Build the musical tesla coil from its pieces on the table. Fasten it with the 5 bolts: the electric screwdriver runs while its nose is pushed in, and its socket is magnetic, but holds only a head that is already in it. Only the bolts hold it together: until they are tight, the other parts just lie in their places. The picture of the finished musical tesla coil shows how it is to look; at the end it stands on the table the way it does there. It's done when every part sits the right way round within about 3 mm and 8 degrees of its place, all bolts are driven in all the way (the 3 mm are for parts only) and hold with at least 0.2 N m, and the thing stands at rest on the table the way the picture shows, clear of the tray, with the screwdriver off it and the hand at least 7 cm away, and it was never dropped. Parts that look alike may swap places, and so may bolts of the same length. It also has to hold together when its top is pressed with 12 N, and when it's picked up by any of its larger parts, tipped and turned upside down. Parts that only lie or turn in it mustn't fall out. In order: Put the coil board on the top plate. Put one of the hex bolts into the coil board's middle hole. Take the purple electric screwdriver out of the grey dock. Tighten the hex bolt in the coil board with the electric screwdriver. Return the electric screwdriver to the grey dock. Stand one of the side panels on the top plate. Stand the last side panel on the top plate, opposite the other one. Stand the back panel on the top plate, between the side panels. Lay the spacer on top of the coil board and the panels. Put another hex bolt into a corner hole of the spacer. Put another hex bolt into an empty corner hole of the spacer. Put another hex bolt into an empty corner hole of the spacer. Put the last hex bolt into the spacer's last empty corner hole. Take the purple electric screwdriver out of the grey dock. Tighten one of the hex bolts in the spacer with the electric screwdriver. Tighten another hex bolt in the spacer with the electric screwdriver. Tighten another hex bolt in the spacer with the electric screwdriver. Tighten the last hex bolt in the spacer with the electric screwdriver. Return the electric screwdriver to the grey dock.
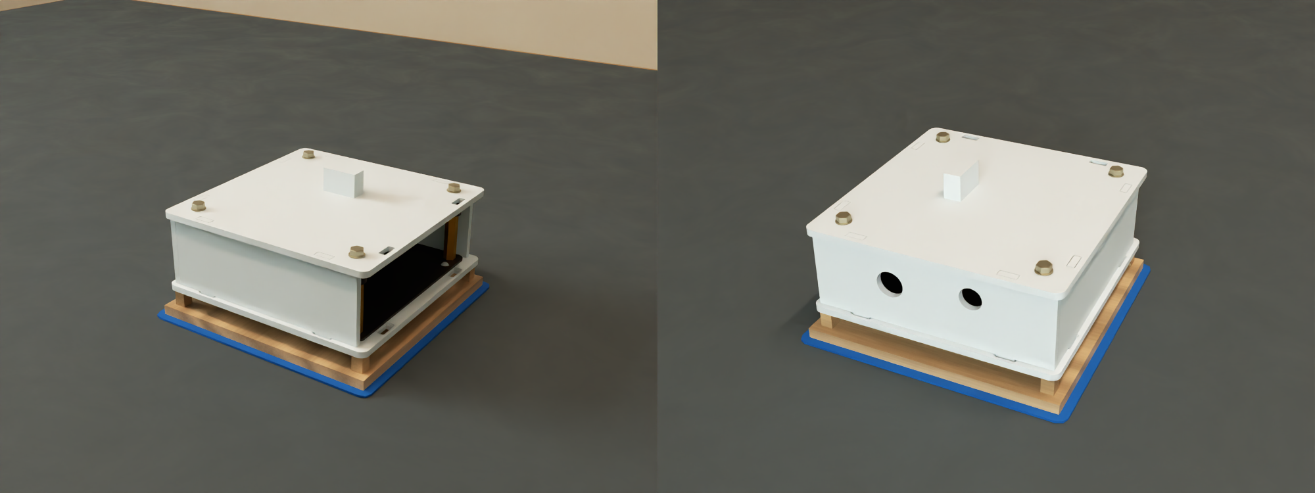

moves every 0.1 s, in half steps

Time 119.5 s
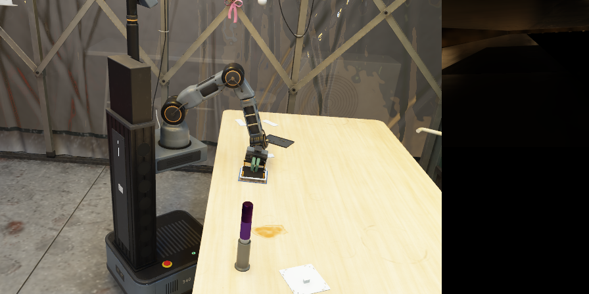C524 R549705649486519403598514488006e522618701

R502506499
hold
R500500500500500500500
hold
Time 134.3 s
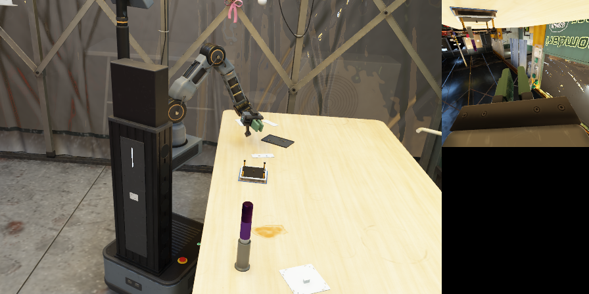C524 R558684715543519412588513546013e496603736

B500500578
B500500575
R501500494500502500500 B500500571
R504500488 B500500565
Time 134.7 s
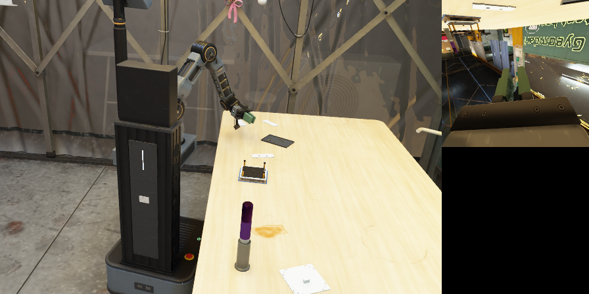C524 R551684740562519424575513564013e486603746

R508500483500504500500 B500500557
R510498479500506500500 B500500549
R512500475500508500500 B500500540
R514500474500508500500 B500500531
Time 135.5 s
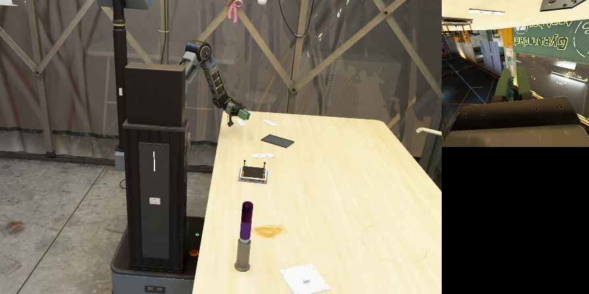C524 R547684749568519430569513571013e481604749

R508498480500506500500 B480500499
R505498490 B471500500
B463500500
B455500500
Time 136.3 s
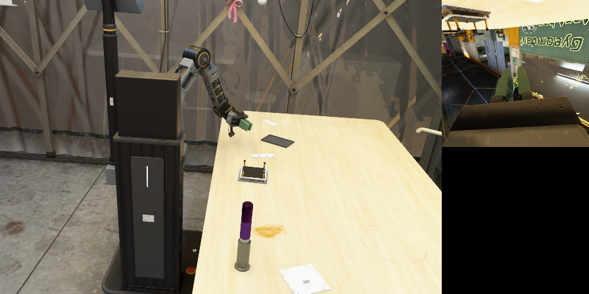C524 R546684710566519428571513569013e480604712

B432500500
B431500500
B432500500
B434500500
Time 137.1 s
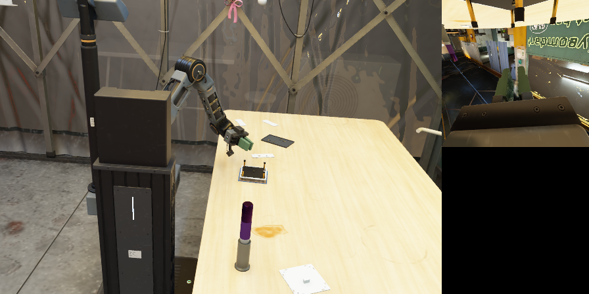C524 R543684654566519428571513569013e477604656

B461500500
B469500500
B478500500
B488500500
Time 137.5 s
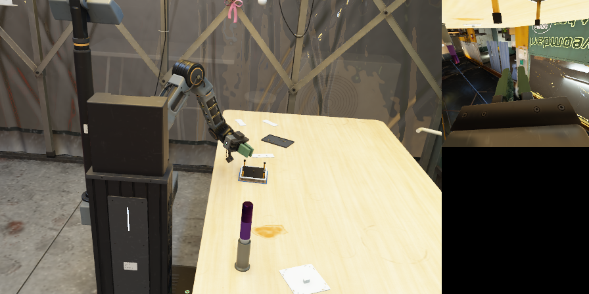C524 R542684639566519428571513569013e476604642

B496500498
R503500498500502500500 B500500489
R510500482500506500500 B500500475
R516500466500510500500 B500500460
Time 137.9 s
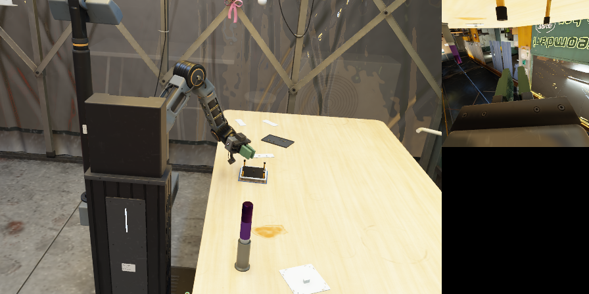C524 R545684634562519424575513565013e479604639

R518500457500510500500 B500500447
R515500457500510500500 B501500438
R511500462500510500500 B501500432
R506502472500508500500 B500500428
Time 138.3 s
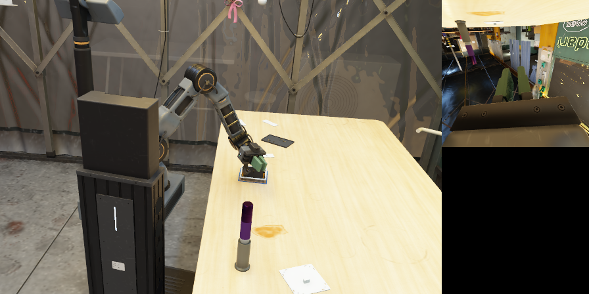C524 R553684605541519411589513544013e490604627

R501500480500506500500 B500500427
R501500490 B500500430
R499500503 B500500436
R500500512500496500500 B500500444
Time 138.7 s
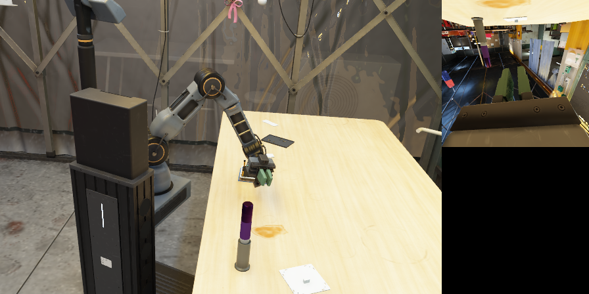C524 R554684578519520404597513521013e498604615

R501500523500494500500 B500500455
R503500534500492500500 B500500469
R504500543500490500500 B500500484
R505500547500488500500
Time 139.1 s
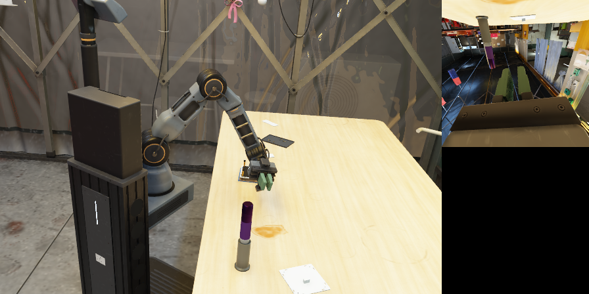C524 R553684574515520403598513517013e499604612

R504500543498488501500
R503498529500492500500
R503500515500496500500
R502500506
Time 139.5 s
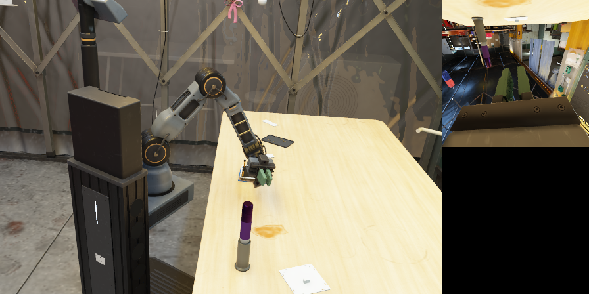C524 R554684581521519404596513524013e498604616

hold
hold
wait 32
R500500500500500500509
R494496487506502491500
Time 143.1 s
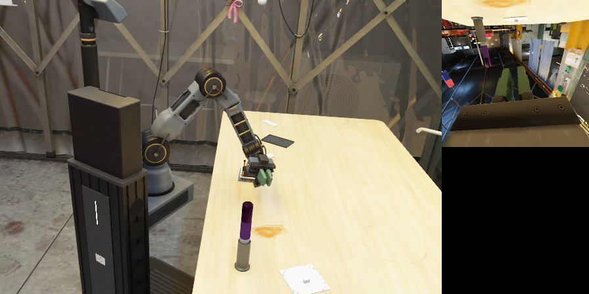C524 R554684581521519404596513524013e498604616

R486490464517504479522
R479482442527508468500
R474476431532512462533
R472474425536516460500
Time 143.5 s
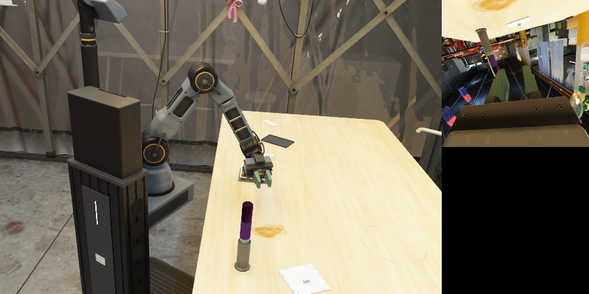C524 R550681570521531407598488518033e490597608

R469472420537520459524
R468472418539522460500
R472470420541524461509
R476468423545528466500
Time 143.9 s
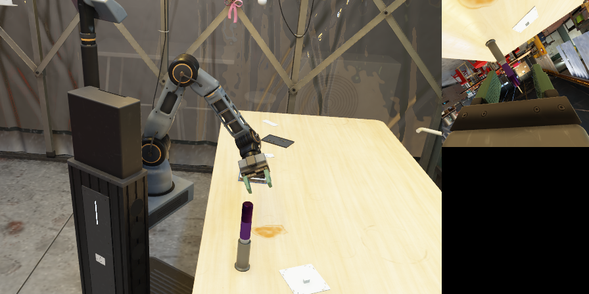C524 R543674552519552417590456494060e474589599

R478466426546530472500
R480466425548532475500
R482462426549532480500
R483462423551534486500
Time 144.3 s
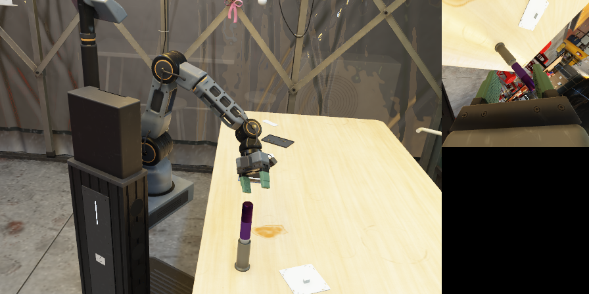C524 R539667536514576436574449456060e464586595

R482468421553534489500
R481476417553534494500
R479480413554532498500
R481486419553526501500
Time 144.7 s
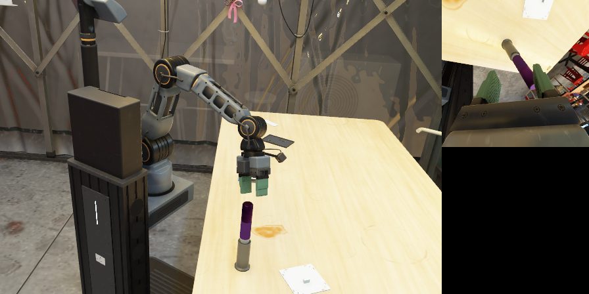C524 R535660517506595468556470423060e469589585

R484488429550522503500
R487490444538518504500
R489494457527514504500
R492496474517508503500
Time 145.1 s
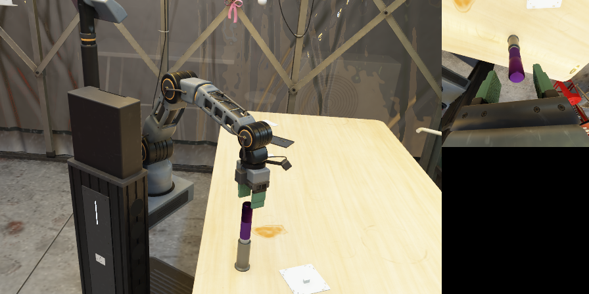C524 R531658504502600497545497411060e476597569

hold
hold
hold
hold
hold
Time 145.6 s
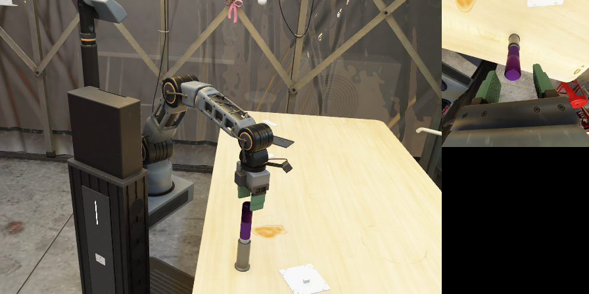C524 R531658503501600500544500410060e477598567

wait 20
R500500500500500500503
R497510502
R495520503500500500497
R496530505
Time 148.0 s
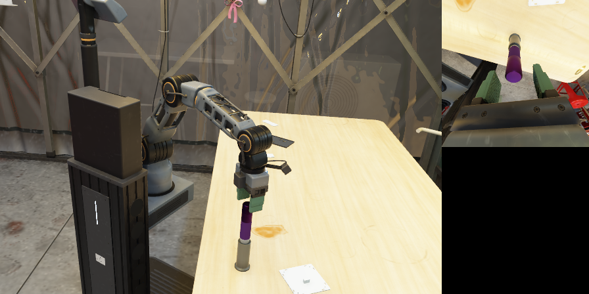C524 R531660503501600500544500410061e476598568

R496536505500500500493
R497542502
R499544498500500500495
R500538500
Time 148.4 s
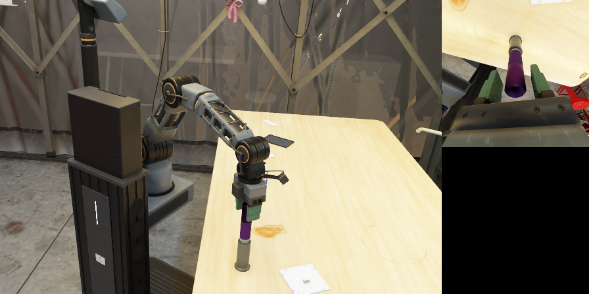C524 R530669504501600500544500410053e477598567

R498528501
R498516501
R500508500
hold
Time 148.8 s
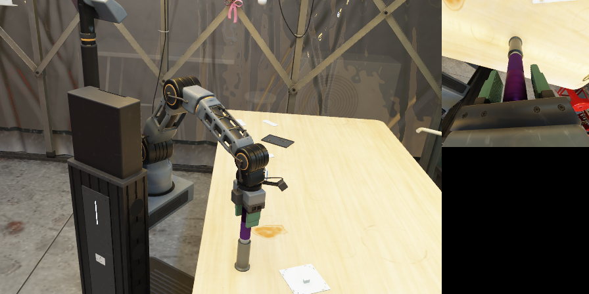C524 R530673504501600500544500410053e477599566

hold
R500500500500500500460
R500500500500500500460
R500500500500500500460
hold
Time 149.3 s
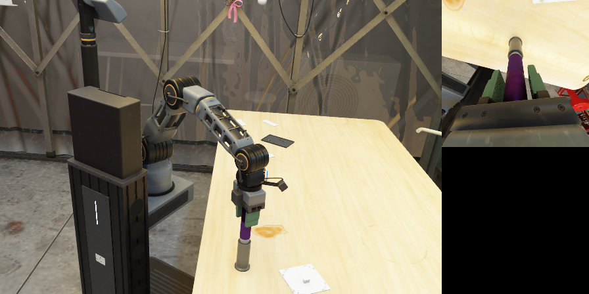C524 R530674504501600500544500410039e478599566

R500500500500500500460
R500500500500500500465
hold
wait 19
R500490500
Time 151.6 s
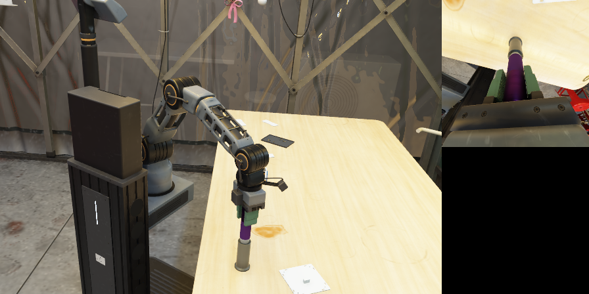C524 R530673504501600500544500410032e478599566

R500468500
R498442501
R497426499
R499420498
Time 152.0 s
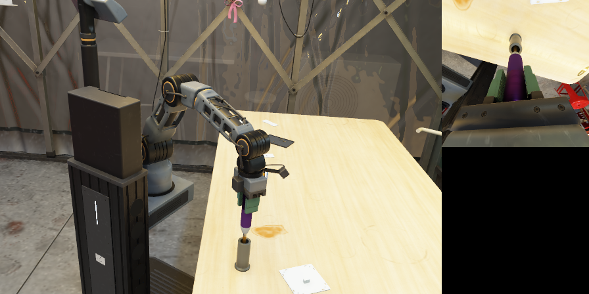C524 R530661504501600500544500410032e476597568

R501422502
R503432512500496500500
R505450530500490500500
R508468549500486500500
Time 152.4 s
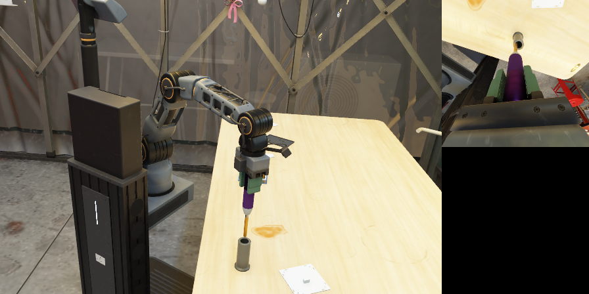C524 R531648508501600501548500412032e474595571

R510484570500480500500
R512494583500474500500
R512502595500472500500
R512504602500470500500
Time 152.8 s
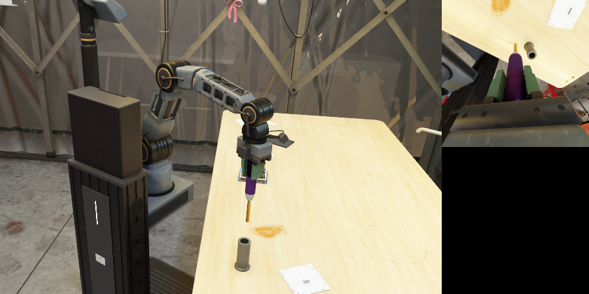C524 R533648527501600500564500423032e470590581

R509502602500470500500
R510502599501470502500
R513506599503470501500
R513508599502470499500
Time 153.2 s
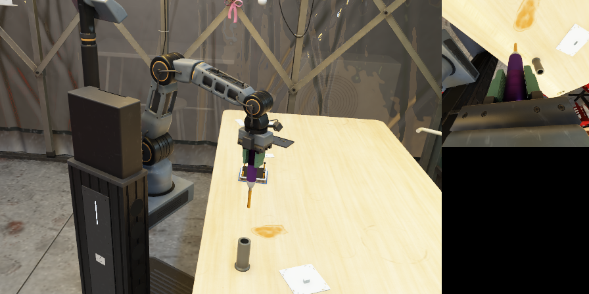C524 R536649549501600500580500440032e464587591

R510508599500470500500
R510508599501468502500
R514506601503468501500
R514504601502470499500
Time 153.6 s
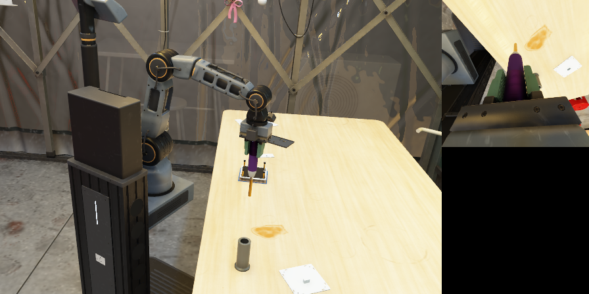C524 R538651571500600501592500461032e459585597

R515504600502470499500
R515504600502470499500
R515508600501470502500
R514508601501470502500
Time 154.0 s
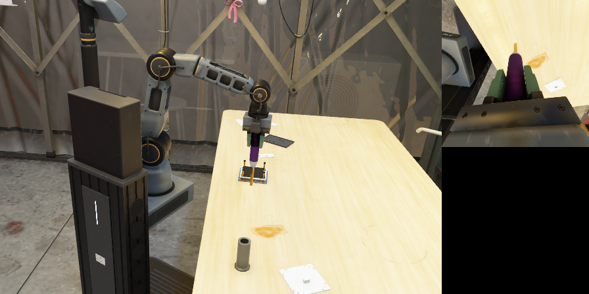C524 R541653593500600501599501483032e458585600

R515506603502470499500
R513506604502470499500
R515508603502470499500
R516510602502470499500
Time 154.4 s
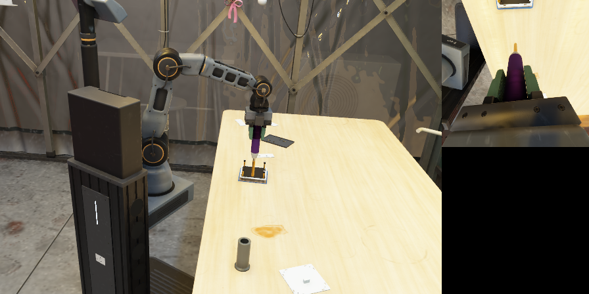C524 R544655615500600501600500506032e462586603

R515510603501470502500
R513508604501468502500
R514504601502468499500
R510504596502472499500
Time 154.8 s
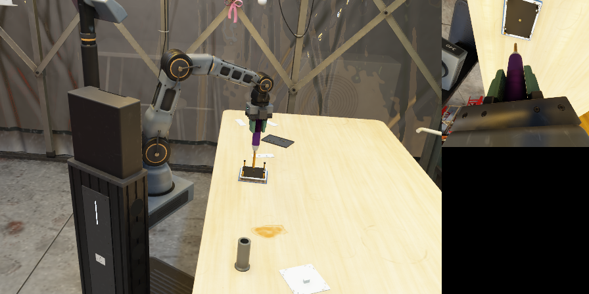C524 R547657638500600501596500529032e468587608

R511504586502476499500
R511504574502478499500
R509502554500484500500
R506502534501490502500
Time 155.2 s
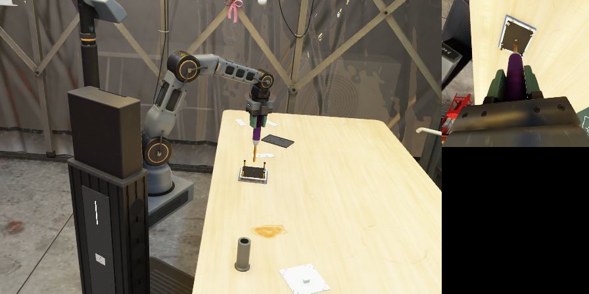C524 R548658652499600501591500542032e474590614

R504500517
R502498503500498500500
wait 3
R500498500
hold
hold
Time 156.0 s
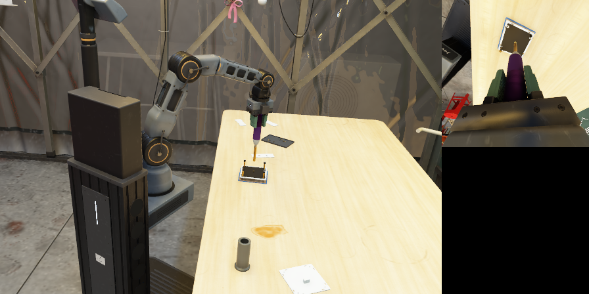C524 R549658653499600501590500544032e475591615

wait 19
R500500500
R501512497
R500524493
R501528490
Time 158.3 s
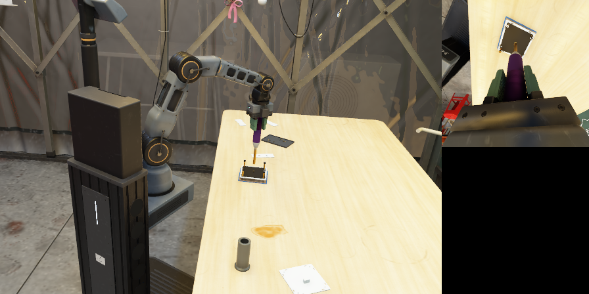C524 R549662652499600502590500544032e476591615

R502526492
R500522493
R499514496499500498500
R499506498
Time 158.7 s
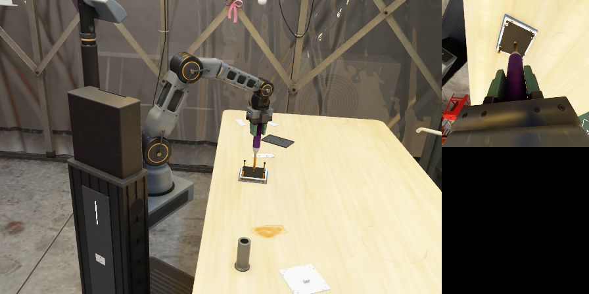C524 R549666651500600501590500544032e476591615

hold
hold
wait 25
R500502500
R498504501
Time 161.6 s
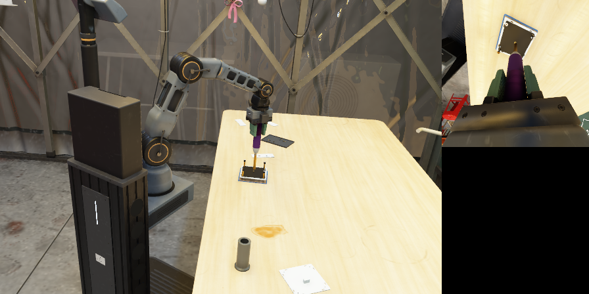C524 R549667651500600501590500544032e476591615

R498506501
R500506500
R500504500
R500502500
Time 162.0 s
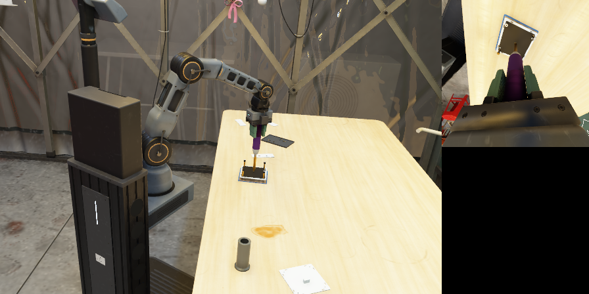C524 R549668651500600501590500544032e477591615

R498502501
R498504501
R500498500
hold
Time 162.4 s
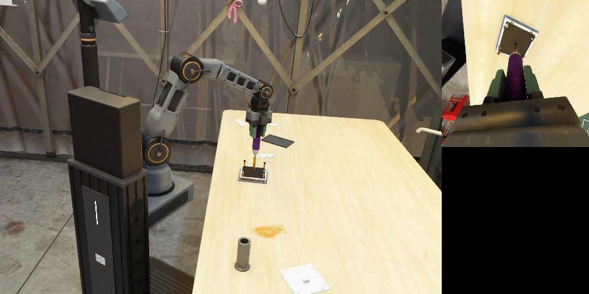C524 R549668651500600501590500544032e477591615

hold
hold
hold
hold
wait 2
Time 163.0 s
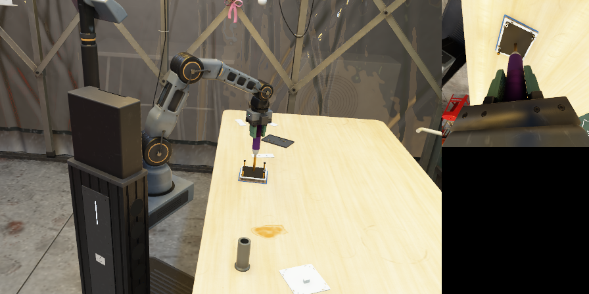C524 R549668651500600501590500544032e477591615

hold
hold
hold
hold
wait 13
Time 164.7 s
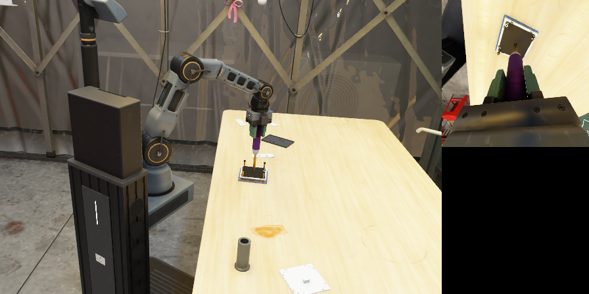C524 R549668651500600501590500544032e477591615

hold
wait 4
R500500500
R500504500
R500506500
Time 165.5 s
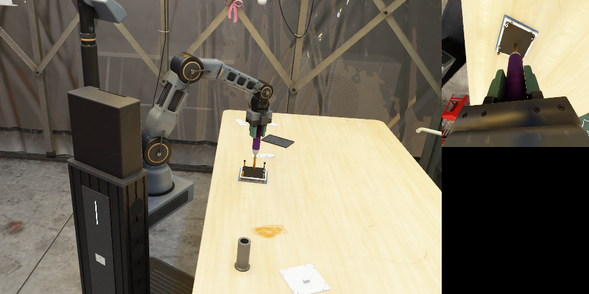C524 R549669651500600501590500544032e477591615

R500508500
hold
hold
R500506500
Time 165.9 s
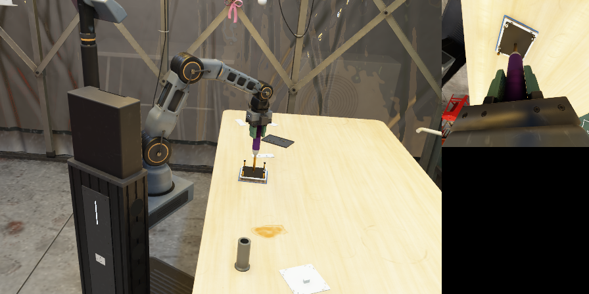C524 R549669651500600501590500544032e477591615

hold
hold
hold
R500504500
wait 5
R500506500
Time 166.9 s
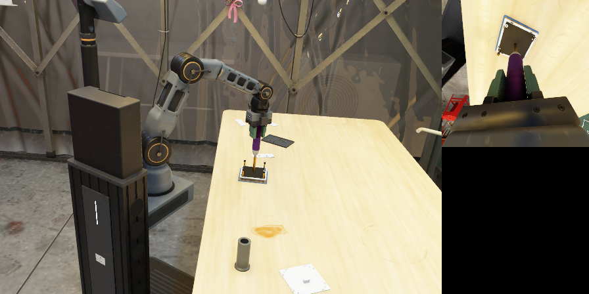C524 R549669651500600501590500544032e477591615

R500508500
hold
hold
R500508500
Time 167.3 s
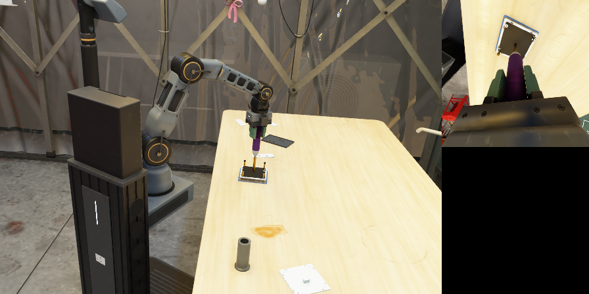C524 R549670651500600501590500544032e477591615

hold
hold
hold
hold
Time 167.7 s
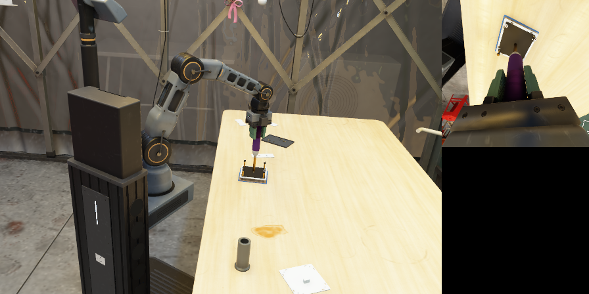C524 R549670651500600501590500544032e477592615

R500508500
hold
hold
hold
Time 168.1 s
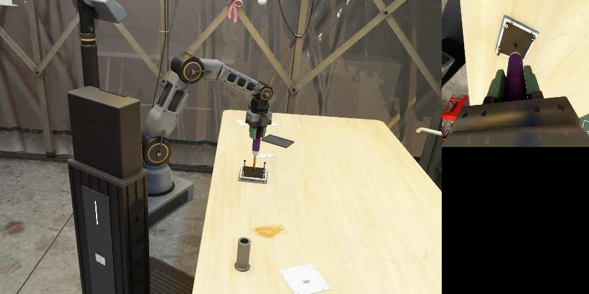C524 R549670651500600501590500544032e478592615

R500508500
hold
hold
hold
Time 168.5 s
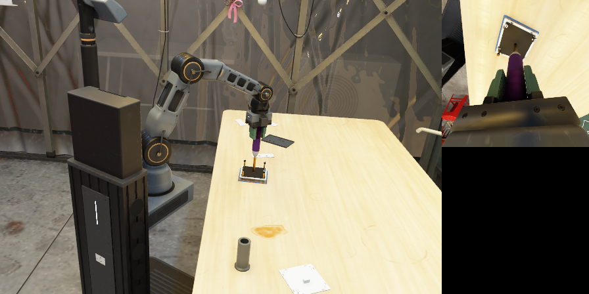C524 R549670651500600501590500544032e478592616

R500508500
hold
hold
hold
